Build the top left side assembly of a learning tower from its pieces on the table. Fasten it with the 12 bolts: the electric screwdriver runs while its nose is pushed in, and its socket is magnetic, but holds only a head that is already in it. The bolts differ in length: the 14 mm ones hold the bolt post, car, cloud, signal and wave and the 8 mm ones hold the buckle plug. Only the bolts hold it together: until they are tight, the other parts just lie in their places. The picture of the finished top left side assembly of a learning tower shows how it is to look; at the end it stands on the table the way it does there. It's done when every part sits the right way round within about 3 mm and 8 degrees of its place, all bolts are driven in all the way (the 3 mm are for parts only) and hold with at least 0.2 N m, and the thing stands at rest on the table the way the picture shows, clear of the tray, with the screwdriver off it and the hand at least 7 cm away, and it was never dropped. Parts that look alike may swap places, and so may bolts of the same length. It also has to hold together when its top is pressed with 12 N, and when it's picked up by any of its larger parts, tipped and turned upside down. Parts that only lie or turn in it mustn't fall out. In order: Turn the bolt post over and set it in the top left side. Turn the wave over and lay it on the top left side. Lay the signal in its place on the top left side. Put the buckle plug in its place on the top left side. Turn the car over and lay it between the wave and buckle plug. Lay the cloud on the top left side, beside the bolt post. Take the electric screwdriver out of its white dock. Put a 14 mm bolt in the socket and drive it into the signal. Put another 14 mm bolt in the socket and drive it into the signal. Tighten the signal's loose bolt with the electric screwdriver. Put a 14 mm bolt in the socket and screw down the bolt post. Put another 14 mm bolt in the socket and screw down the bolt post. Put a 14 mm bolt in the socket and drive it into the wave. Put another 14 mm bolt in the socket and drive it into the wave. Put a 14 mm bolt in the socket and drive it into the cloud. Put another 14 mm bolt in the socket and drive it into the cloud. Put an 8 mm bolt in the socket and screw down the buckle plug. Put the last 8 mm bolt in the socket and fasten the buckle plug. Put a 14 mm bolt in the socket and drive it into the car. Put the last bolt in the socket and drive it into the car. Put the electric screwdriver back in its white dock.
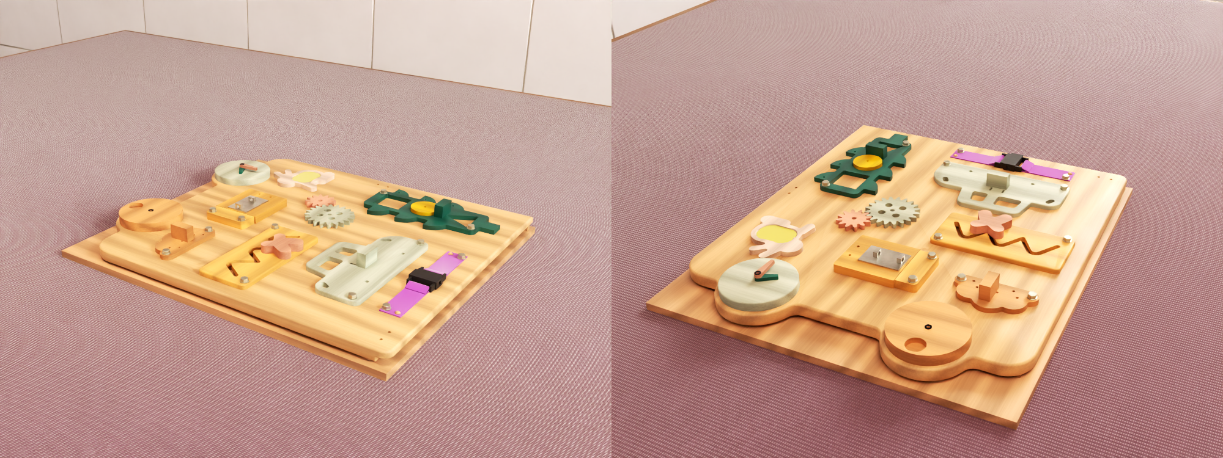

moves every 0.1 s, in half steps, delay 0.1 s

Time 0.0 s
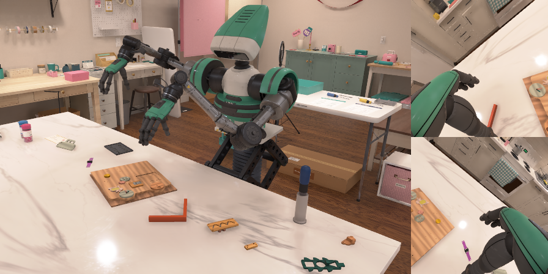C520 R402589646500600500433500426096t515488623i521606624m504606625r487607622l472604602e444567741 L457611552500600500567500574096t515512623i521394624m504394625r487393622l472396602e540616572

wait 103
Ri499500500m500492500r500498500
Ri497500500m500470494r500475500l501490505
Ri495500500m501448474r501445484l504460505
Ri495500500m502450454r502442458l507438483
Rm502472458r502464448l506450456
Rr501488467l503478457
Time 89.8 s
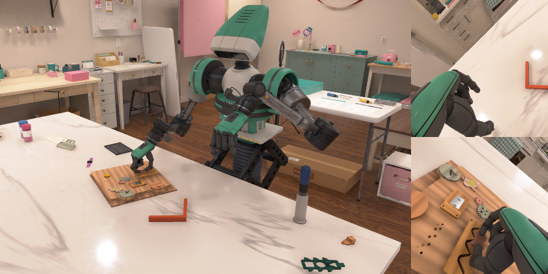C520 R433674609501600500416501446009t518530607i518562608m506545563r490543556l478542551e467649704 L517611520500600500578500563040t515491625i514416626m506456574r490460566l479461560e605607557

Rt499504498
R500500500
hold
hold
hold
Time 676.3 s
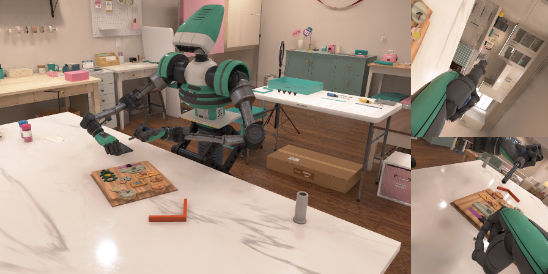C520 R397671647531595497573474437000t518539606i519551608m507544566r490542558l479541553e396627735 L431612601434426486545447572000t566405579i522462575m505463574r489469568l472460572e555637629

R503494505503532483500
R502492504503532483500
R501492502503532483500
R502494504504532485500
R504494503504532485500
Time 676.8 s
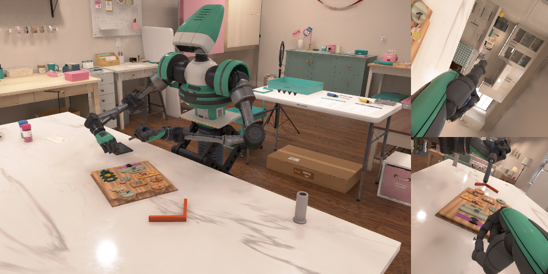C520 R398669647543590489546467417000t518539606i519551608m507544566r490542558l479541553e397630746 L431612601434426486545447572000t566405579i522462575m505463574r489469568l472460572e555637629

R502492504503532483500
R503492505505532482500
R502492504505534482500
R504494503503534483500
R504494504504532485500
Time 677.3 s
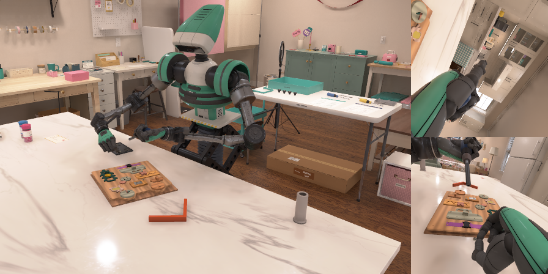C520 R399667648552583478513467407000t518539606i519551608m507544566r490542558l479541553e399632757 L431612601434426486545447572000t566405579i522462575m505463574r489469568l472460572e555637629

R504494504504532485500
R502492504503532483500i501496497e503492538
R503494505503532483500
R504494504504532485500
R504494504504532485500
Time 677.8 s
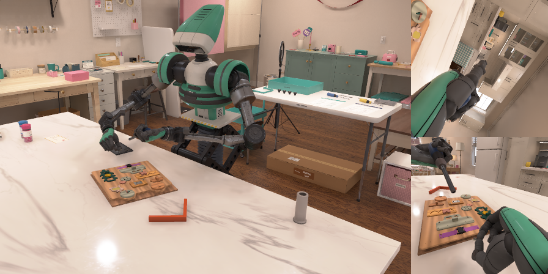C520 R399665648555576464479471407000t518539606i519551608m507544566r490542558l479541553e401631767 L431612601434426486545447572000t566405579i522462575m505463574r489469568l472460572e555637629

R504492504505532482500
R504494504505532482500
R504494503504532485500
R506492504504534485500
R506492504503532483500
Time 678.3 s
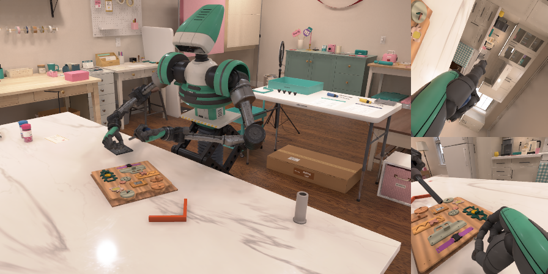C520 R400663649553569451449480417000t518539606i519551608m507544566r490542558l479541553e400628775 L431612601434426486545447572000t566405579i522462575m505463574r489469568l472460572e555637629

R506492504503530483500
R505494502504528485500
R503494501503524487500
R501496502503516492500
R501498502501508497500
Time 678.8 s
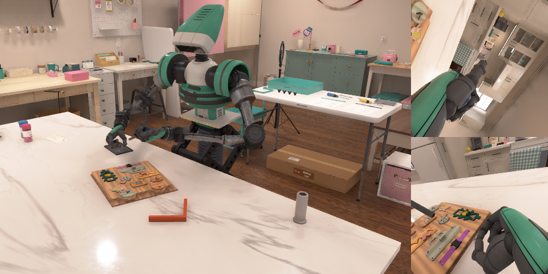C520 R401661649548564440427491432000t518539606i519551608m507544566r490542558l479541553e407633779 L431612601434426486545447572000t566405579i522462575m505463574r489469568l472460572e555637629

Rt500502499
R500500500
hold
Rt500503499
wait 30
Rt500502500 L494502510500496496500
L485508523499492489500
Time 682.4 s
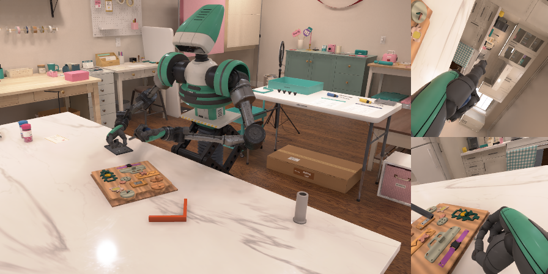C520 R401661649547564439426491433000t518539606i519551608m507544566r490542558l479541553e409634779 L431612601434426486545447572000t566405579i522462575m505463574r489469568l472460572e555637629

L470514544497484481500
Rt500502499 L460520558497478475500
L458522559497478477500
L462520550498484483500e445526525
L474516533500492491500
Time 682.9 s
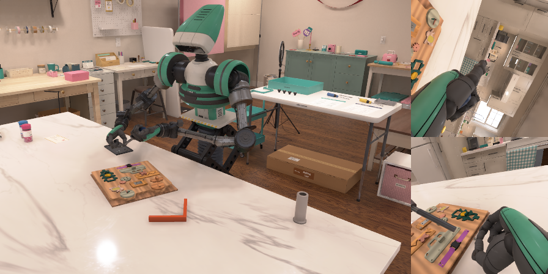C520 R401661649547564439426491433000t518539606i519551608m507544566r490542558l479541553e409634779 L423617612425437477524443579000t566405579i522462575m505463574r489469568l472460572e544643635

L486510516
L494504505
R500498500
L501498502
hold
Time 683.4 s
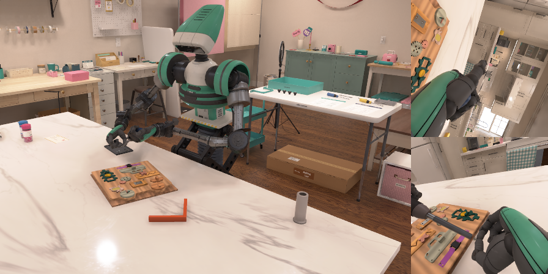C520 R401661649547564439426491433000t518539606i519551608m507544566r490542558l479541553e409635779 L418620617424440475519443580000t566405579i522462574m505463574r489469568l472460572e538646637

hold
L500498500499500498500
hold
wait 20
R503498501
R504498500
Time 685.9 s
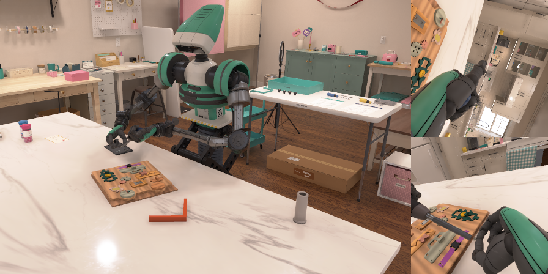C520 R401661649547564439426491433000t518539606i519551608m507544566r490542558l479541553e409635779 L418620617423441475518443580000t566405579i522462574m505463574r489469568l472460572e539646637

R506496499
hold
R504498498
hold
R501498497
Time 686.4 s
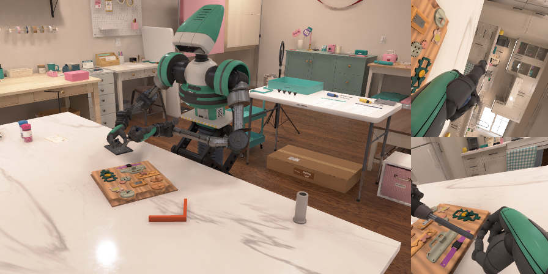C520 R402660649547564439426491433000t518539606i519551608m507544566r490542558l479541553e410635779 L418620617423441475518443580000t566405579i522462574m505463574r489469568l472460572e539646637

hold
R502498499
hold
R502498499
Rt500502499
R500498500
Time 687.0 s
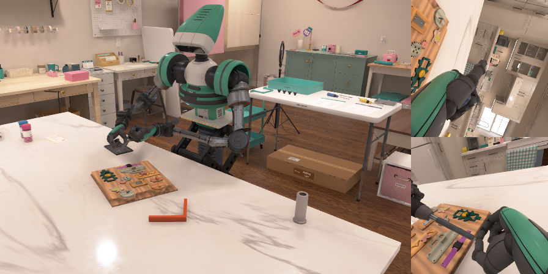C520 R402660648547564439426491433000t518539606i519551608m507544566r490542558l479541553e410635778 L418620617423441475518443580000t566405579i522462574m505463574r489469568l472460572e539646637

hold
R501498502
R503498501
hold
hold
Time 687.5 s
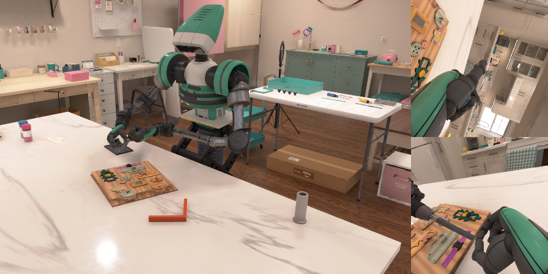C520 R402660648547564439426491433000t518539606i519551608m507544566r490542558l479541553e410635778 L418620617423441475518443580000t566405579i522462574m505463574r489469568l472460572e539646637

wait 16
R500500500
R498500501
R497502504
R496504504
hold
hold
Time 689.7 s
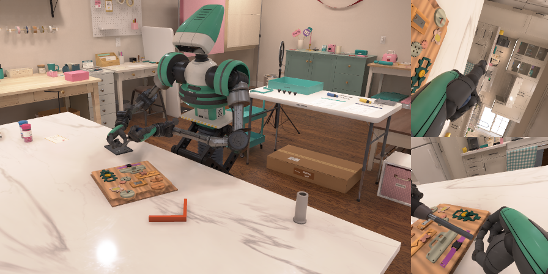C520 R402661649547564439426491433000t518539606i519551608m507544566r490542558l479541553e410635779 L418620617423441475518443580000t566405579i522462574m505463574r489469568l472460572e539646637

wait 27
R502498499
R504496498
R504496498
R501496497
hold
R502498499
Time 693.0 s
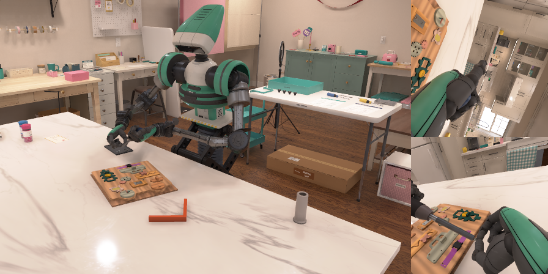C520 R402660648547564439426491433000t518539606i519551608m507544566r490542558l479541553e410635778 L418620617423441475518443580000t566405579i522462574m505463574r489469568l472460572e539646637

hold
R502500499
R502498499
hold
hold
hold
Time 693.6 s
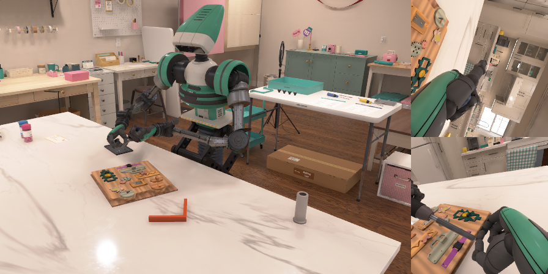C520 R402660648547564439426491433000t517539606i519551608m507544566r490542558l479541553e410636778 L418620617423441475518443580000t566405579i522462574m505463574r489469568l472460572e539646637

hold
R502498499
hold
hold
hold
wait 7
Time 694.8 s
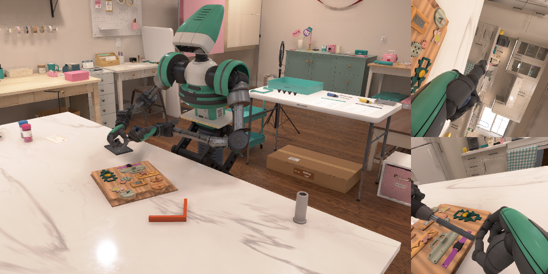C520 R402660648547564439426491433000t518538606i519551608m507544566r490542558l479541553e410636778 L418620617423441475518443580000t566405579i522462574m505463574r489469568l472460572e539645637

hold
hold
Rt501503499
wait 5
R500500500
R497500504
R497502504 Li500499494
R497504504
hold
R499500503
hold
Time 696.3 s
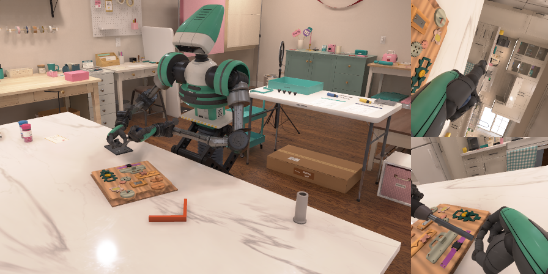C520 R402660649547564439426491433000t518539606i519551608m507544566r490542558l479541553e410635778 L418620617423441475518443580000t566405579i522462574m505463574r489469568l472460572e539646637

hold
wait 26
L501500497504498498500
L502504490513494494500
L502504490515494495500
L500502496509496496500
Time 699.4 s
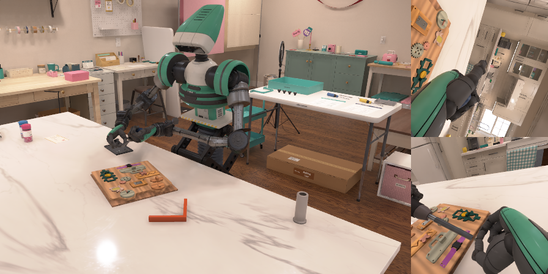C520 R402660649547564439426491433000t518539606i519551608m507544566r490542558l479541553e410635779 L419621615423443472516440578000t566405579i522462574m505463574r489469568l472460572e538646637

hold
hold
hold
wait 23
R504498498
R504498496
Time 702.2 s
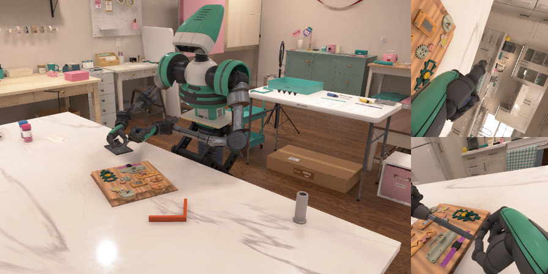C520 R402660649547564439426491433000t518539606i519551608m507544566r490542558l479541553e410635779 L419621615422445468513437576000t566405579i522462574m505463574r489469568l472460572e538646638

R503496496
hold
R502496499
hold
R504498498
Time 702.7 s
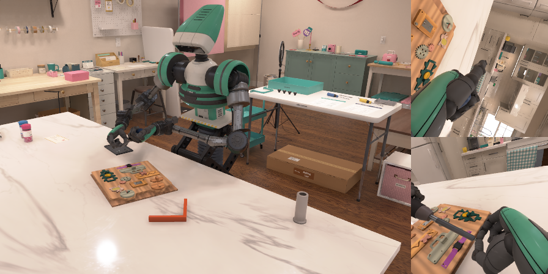C520 R402660648547564439426491433000t518539606i519551608m507544566r490542558l479541553e410636778 L419621615422445468513437576000t566405579i522462574m505463574r489469568l472460572e538646638

hold
hold
hold
R500498500
hold
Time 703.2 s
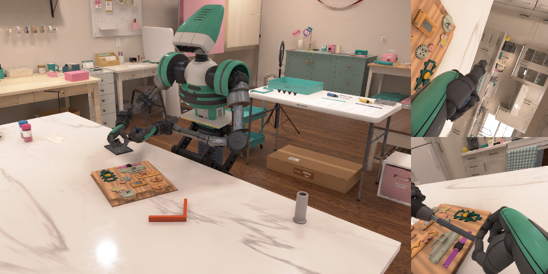C520 R403660648547564439426491433000t518539606i519551608m507544566r490542558l479541553e410636778 L419621615422445468513437576000t566405579i522462574m505463574r489469568l472460572e538646638

R500498500
hold
hold
R502498499
hold
hold
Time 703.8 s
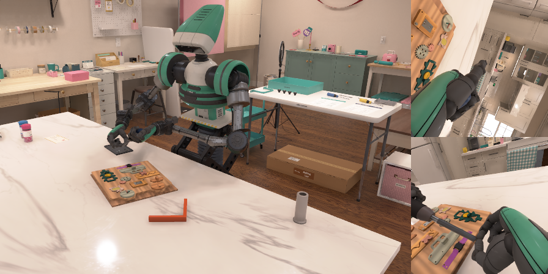C520 R403660648547564439426491433000t518539606i519551608m507544566r490542558l479541553e410636778 L419621615422445468513437576000t566405579i522462574m505463574r489469568l472460572e538646638

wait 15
R500500500
R499502503
R497502504
R496504504
hold
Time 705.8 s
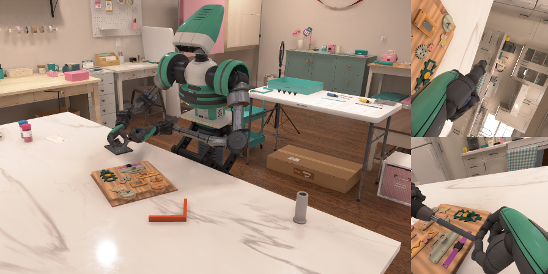C520 R402660648547564439426491433000t519538606i519551608m507544566r490542558l479541553e410636778 L419621615422445468513437576000t566405579i522462574m505463574r489469568l472460572e537646638

hold
Rt499503499
hold
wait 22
L502494504497502504500
L505488511492502506500
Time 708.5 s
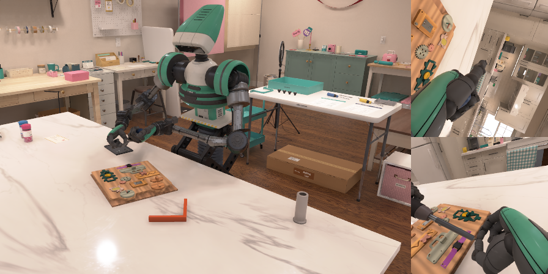C520 R402660648547564439426491433000t518538606i519551608m507544566r490542558l479541553e410636778 L419621615423445468514437577000t566405579i522462574m505463574r489469568l472460572e537646638

L508484516486502507500
L509484518484504508500
L507488514487504506500
hold
hold
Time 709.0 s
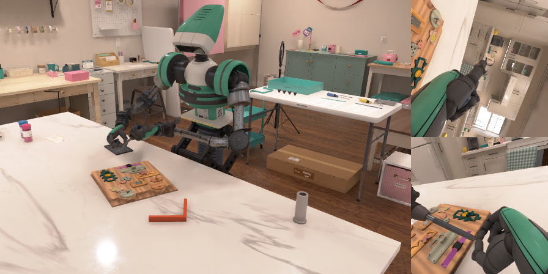C520 R402660648547564439426491433000t518538606i519551608m507544566r490542558l479541553e410636778 L420618619426437478519448583000t566405579i522462574m505463574r489469568l472460572e539646638

hold
hold
hold
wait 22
R501498502
R505498502
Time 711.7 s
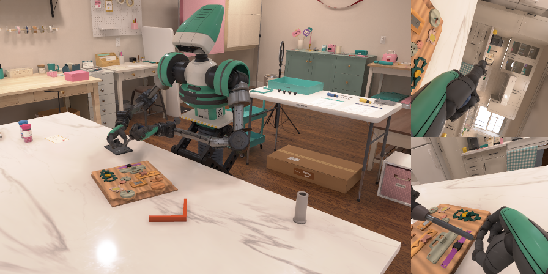C520 R402660648547564439426491433000t518538606i519551608m507544566r490542558l479541553e410636778 L420618619426437478519448583000t566405579i522462574m505463574r489469568l472460572e540646638

R506498499
R505496497
L498498501501500502500
hold
hold
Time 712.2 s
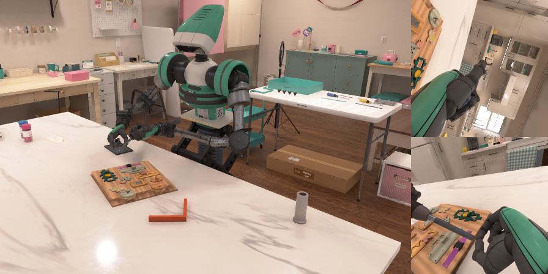C520 R403660648547564439426491433000t517539606i519551608m507544566r490542558l479541553e410636778 L420618619426437478519448583000t566405579i522462574m505463574r489469568l472460572e540646637

Lr500498494
R504498498
hold
R503498501 Ll500500498
hold
hold
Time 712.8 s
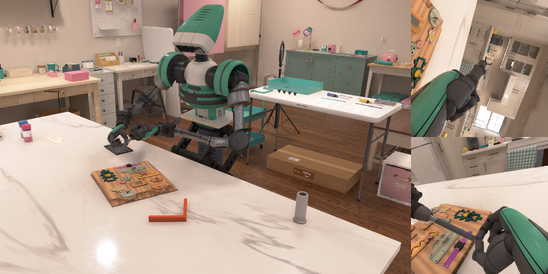C520 R403660648547564439426491433000t517539606i519551608m507544566r490542558l479541553e410636778 L420618619425437478520448583000t566405579i522463574m505463574r489469567l472460572e540646637

hold
Ll500500498
R502498499
Rt501503499
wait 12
Ri501497498
hold
hold
R500500500
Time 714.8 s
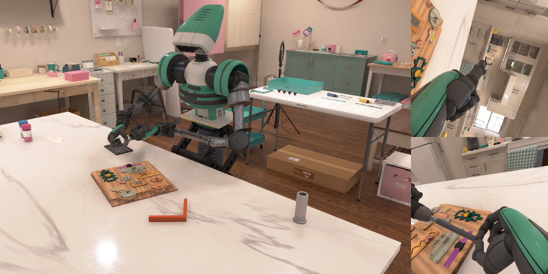C520 R403659648547564439426491433000t517539606i520551608m507544566r490542558l479541553e410636778 L420618619425437478520448583000t566405579i522463574m505463574r489470567l472460572e540646638

R499502503i500496497
R497504504 Li500499494
R497504504
hold
R499502503
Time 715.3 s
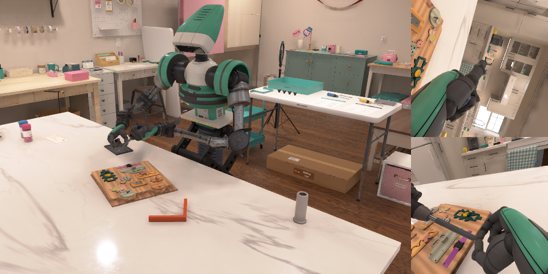C520 R403660648547564439426491433000t518539606i519551608m507544566r490542558l479541553e410636778 L420618619426437478520448583000t566405579i522463574m505463574r489470567l472460572e539646638

hold
hold
hold
hold
hold
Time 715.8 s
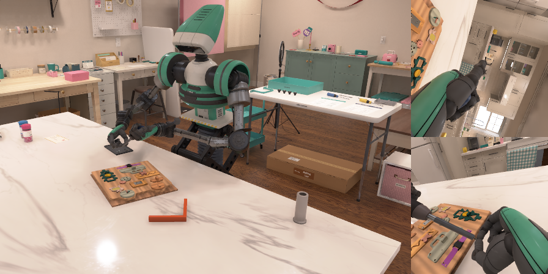C520 R403660649547564439426491433000t518539606i519551608m507544566r490542558l479541553e410636778 L420618619426437478520448583000t566405579i522463574m505463574r489470567l472460572e539646638

hold
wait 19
L500496500497502504500
L499494503494508505500
L498492505489514510500
L498490505484520512500
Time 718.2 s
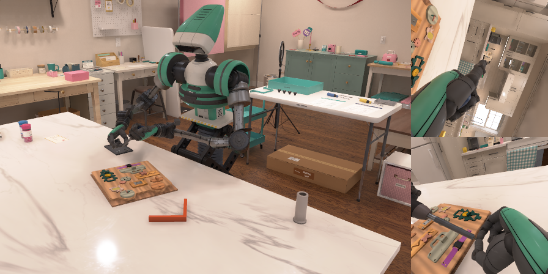C520 R403660649547564439426491433000t518539606i519552608m507544566r490542558l479541553e410636778 L420618619427435482523451584000t566405579i522463574m505464574r489470567l472460572e540646637

L499488507483524515500
L500490509481524516500e508476467
L498490510480524514500
L498490510480524514500
R500498500 L500492509484520512500
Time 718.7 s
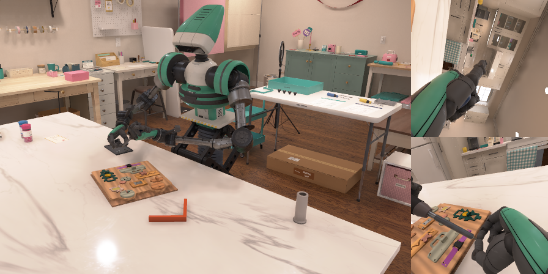C520 R403660649547564439426491433000t518539606i519551608m507544566r490542558l479541553e410636779 L420615623435425508546469584000t566405579i522463574m505463574r489470567l472460572e543640630

L501494506487516511500
L500496504492510506500
L501496502
hold
Rt499503498 Ll500500497
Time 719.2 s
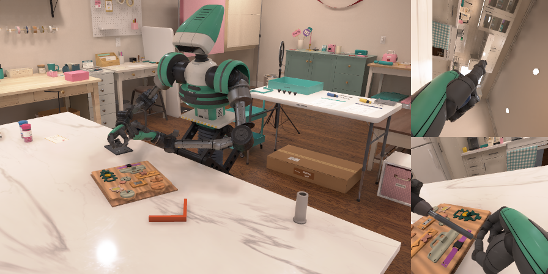C520 R403660648547564439426491433000t518539606i519551608m507544566r490542558l479541553e410636778 L420614625442422523558481580000t566405579i522463574m505463574r489470567l472460572e542637626

hold
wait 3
Ri501497498
hold
hold
hold
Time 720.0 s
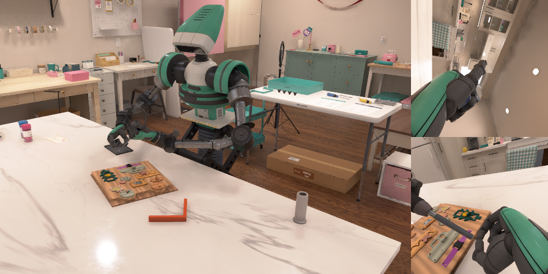C520 R403660648547564439426491433000t517539606i520551608m507544566r490542558l479541553e410636778 L420614625442422523557481580000t566405579i522463574m505464574r489470567l472461571e542637626

hold
hold
Rt501503498
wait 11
R503498501
R506498499
R507498496
hold
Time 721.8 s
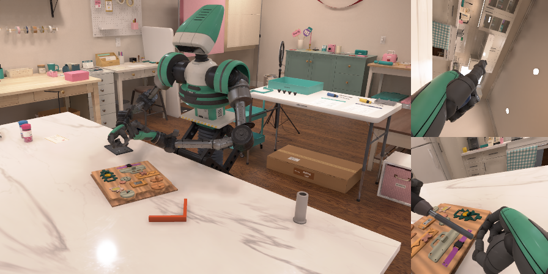C520 R403660648547564439426491433000t517539606i520552608m507544566r490542558l479541553e410636778 L420614625442422523558481580000t566405579i522463574m505464574r489470567l472461571e542637626

R504496498t501503499
hold
hold
R502498499
hold
hold
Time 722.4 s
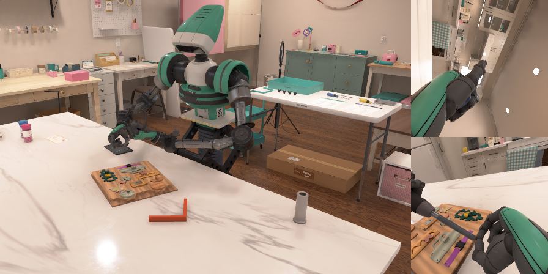C520 R404660648547564439426491433000t518539606i520552608m507544566r490542558l479541553e411637778 L420614625442422523558481580000t566405579i522463574m505464574r489470567l472461571e542637626

hold
R500498500
hold
R501498502
hold
R503498501
hold
R502498499 Lr500498494
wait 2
R500500500
hold
Li500499494
